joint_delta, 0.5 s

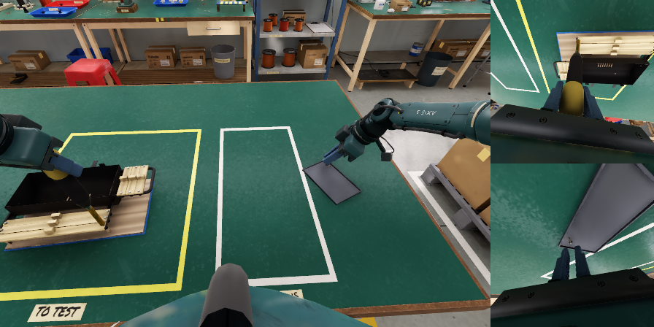R joints 88 37 -125 54 -38 46 110, 615 -286 34, 22 42 -88, -88 47 0, 12. L joints 76 80 -68 129 77 -78 39, 421 304 228, 43 -8 -90, 18 98 0, 35. Torso joints 364. Base. Camera 111 -4 534, 70 -4 -71, -6 -100 0

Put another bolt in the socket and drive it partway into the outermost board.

R500500500501500499500500 L500500501495501501495465 B500500500
